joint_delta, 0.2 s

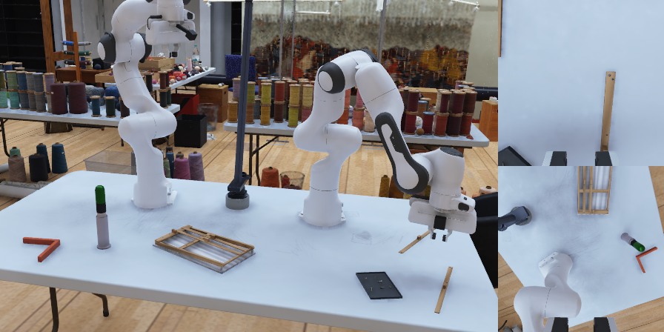R joints 58 -36 -9 104 -6 112 -197, 289 -167 647, 0 0 -100, 91 -42 0, 20. L joints -1 22 -47 135 29 34 -86, 382 750 119, -1 0 -100, 26 97 0, 22. Camera 1976 465 808, -93 -20 -30, -21 98 2

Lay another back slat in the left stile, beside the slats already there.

R500501500499500501501500 L478565548416536525516500
